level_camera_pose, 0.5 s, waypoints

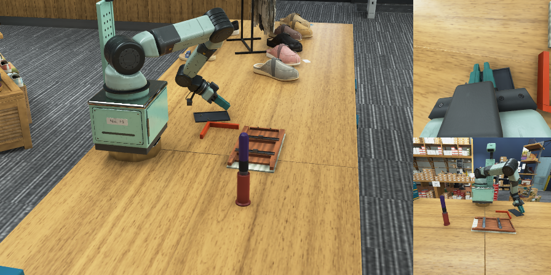R 72 858 2146, 76 64 9, 11 0 -99, 10. Camera 901, -1 43 90, 100 1 0
R518715786576564509511500401010

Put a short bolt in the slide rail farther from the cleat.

R518720786
